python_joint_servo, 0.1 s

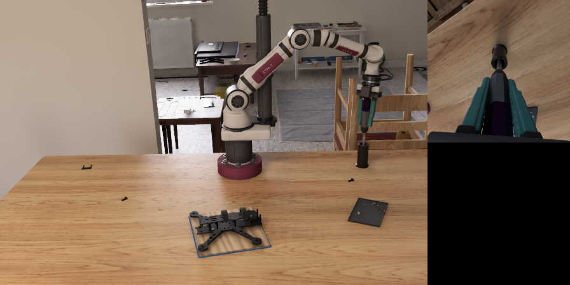R joints -97 42 71 -35 89 108, -24 463 174, 15 -11 -98, 56 83 0, 28. Camera 1703 94 830, -92 -10 -38, -9 99 -6
arm.servo_j([-1.696, 0.734, 1.232, -0.605, 1.553, 1.880])
arm.gripper.move(0.028)

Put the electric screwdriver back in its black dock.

arm.servo_j([-1.693, 0.770, 1.268, -0.570, 1.464, 1.919])
arm.gripper.move(0.000)
